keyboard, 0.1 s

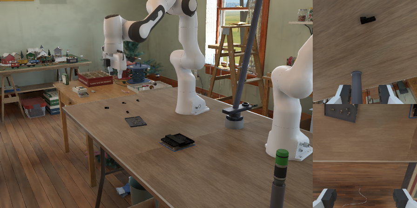R -211 311 1520, 0 100 0, 53 0 -85, 80. L 553 514 827, -38 91 -13, 10 -10 -99, 38. Camera 635, -1 30 96, 100 2 0

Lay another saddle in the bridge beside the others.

L> d13 f16 s1 i1 q3 j1
